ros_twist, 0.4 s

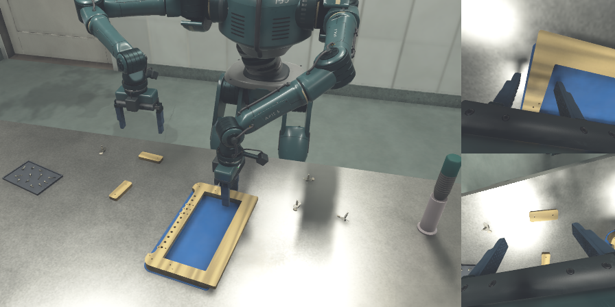R 382 -300 121, 0 0 -100, 0 100 0, 110. L 505 -1 21, 0 0 -100, 99 -13 0, 57. Base. Camera 1362 201 832, -77 -18 -61, -23 97 0

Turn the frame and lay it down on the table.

right_twist: {linear: {x: 0.000, y: 0.000, z: 0.000}, angular: {x: 0.00, y: 0.00, z: 0.00}}
right_gripper: {position: 0.110}
left_twist: {linear: {x: -0.001, y: 0.000, z: 0.000}, angular: {x: 0.00, y: 0.00, z: 0.00}}
left_gripper: {position: 0.017}
cmd_vel: {linear: {x: 0.000, y: 0.000}, angular: {z: 0.000}}
